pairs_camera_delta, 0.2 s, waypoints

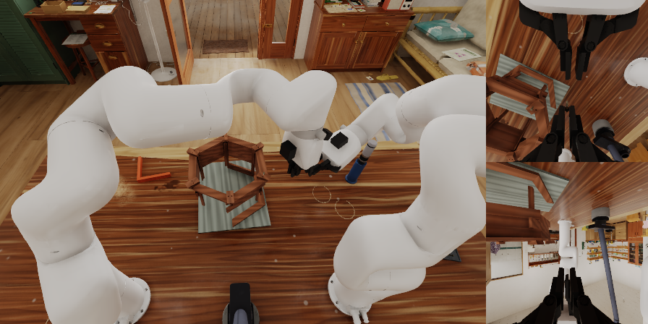R 215 17 724, -80 59 -7, 52 65 -56, 8. L 147 17 671, 0 64 77, 55 64 -53, 6. Camera 804, 0 -64 -77

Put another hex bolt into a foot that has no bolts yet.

R: position x=+39 y=+14 z=+1 rotation rx=+1.1 ry=+6.6 rz=-2.2 grip=+1 | L: position x=-40 y=-4 z=+7 rotation rx=+0.0 ry=-3.5 rz=-4.2 grip=-6
